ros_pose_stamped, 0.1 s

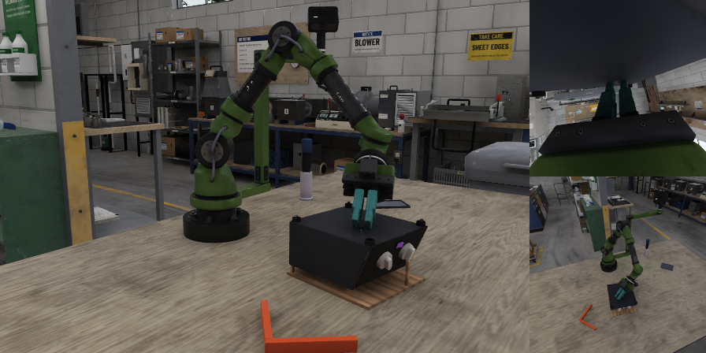R 439 -59 131, 28 -75 -59, 93 36 -1, 11. Camera 821 -805 378, -62 76 -20, 77 64 0
pose: {position: {x: 0.4392, y: -0.0593, z: 0.1312}, orientation: {x: 0.505, y: 0.736, z: -0.259, w: 0.370}}
gripper: {position: 0.0115}

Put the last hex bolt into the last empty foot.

gripper: {position: 0.0084}
